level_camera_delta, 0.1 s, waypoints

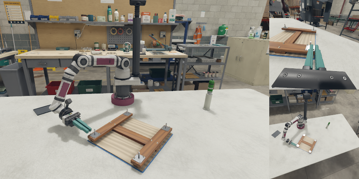R -214 458 643, 82 21 -54, -55 1 -83, 6. Camera 1278, 1 36 93, 100 -2 0

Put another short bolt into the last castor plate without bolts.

R483497508510518495494
